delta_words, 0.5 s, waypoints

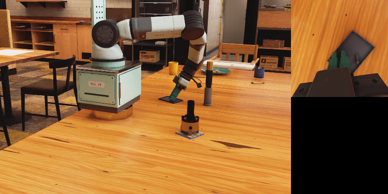R 149 475 1701, -50 87 -3, -5 0 100, 11. Camera 498, 0 27 96, 100 -1 0

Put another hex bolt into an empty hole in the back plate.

R right 23 up 131 away 59 tipnear 3 cw 28 tipright 17 close 11
